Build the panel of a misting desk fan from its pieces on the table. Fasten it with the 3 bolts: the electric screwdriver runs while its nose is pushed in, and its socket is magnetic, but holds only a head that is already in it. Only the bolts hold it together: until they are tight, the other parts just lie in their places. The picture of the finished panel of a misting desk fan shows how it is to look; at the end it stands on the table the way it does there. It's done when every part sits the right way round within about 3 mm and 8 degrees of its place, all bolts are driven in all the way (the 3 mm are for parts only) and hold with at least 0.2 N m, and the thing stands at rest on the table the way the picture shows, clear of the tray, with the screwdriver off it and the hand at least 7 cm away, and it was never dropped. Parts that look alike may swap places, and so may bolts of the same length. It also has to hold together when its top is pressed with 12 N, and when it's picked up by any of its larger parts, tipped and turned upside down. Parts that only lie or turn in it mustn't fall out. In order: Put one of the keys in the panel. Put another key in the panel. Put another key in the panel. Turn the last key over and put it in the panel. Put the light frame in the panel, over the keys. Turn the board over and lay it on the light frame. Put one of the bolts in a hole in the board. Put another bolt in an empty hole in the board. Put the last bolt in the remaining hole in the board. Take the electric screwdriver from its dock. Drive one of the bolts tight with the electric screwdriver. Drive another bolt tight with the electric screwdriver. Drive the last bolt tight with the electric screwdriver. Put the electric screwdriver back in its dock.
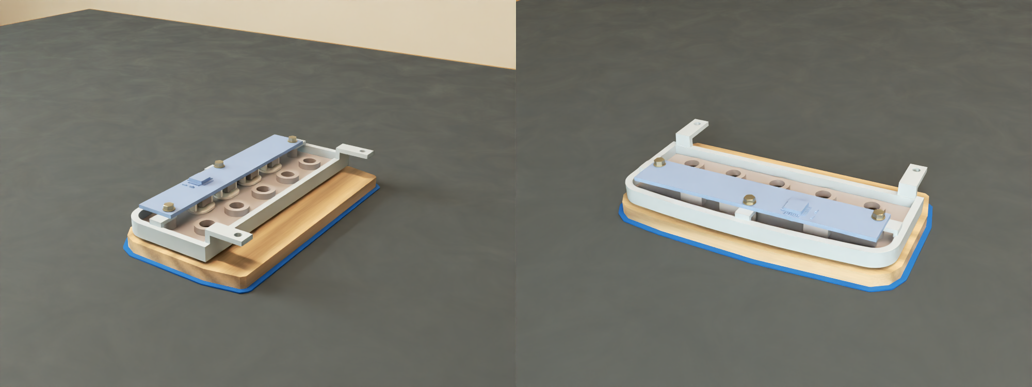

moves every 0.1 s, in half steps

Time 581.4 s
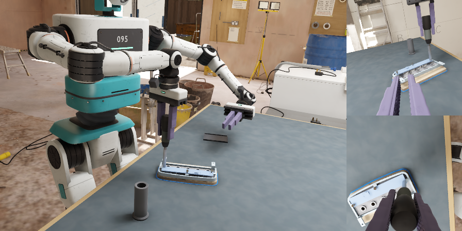C519 R499606498500600500424500565034e448537444 L561611546451521415414505550015e542551632

hold
Re497528501
hold
hold
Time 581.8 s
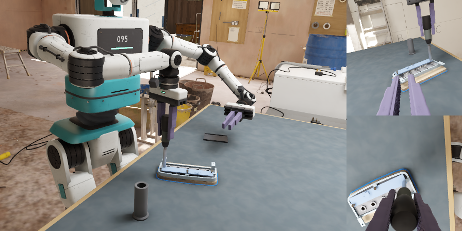C519 R499606498500600500424500565034e448540444 L561611546451521415414505550015e542551632

hold
hold
hold
hold
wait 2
